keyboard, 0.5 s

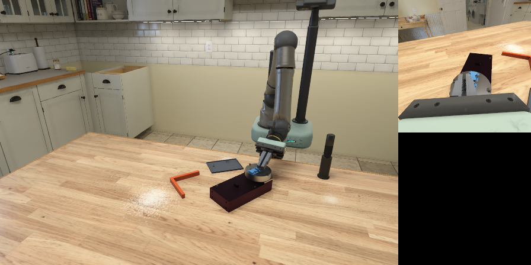R 232 508 886, -51 41 -75, -83 0 56, 6. Base. Camera 608, -1 38 92, 100 2 0

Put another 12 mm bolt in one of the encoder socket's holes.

> d1 f1 w2 k1 j1 x6
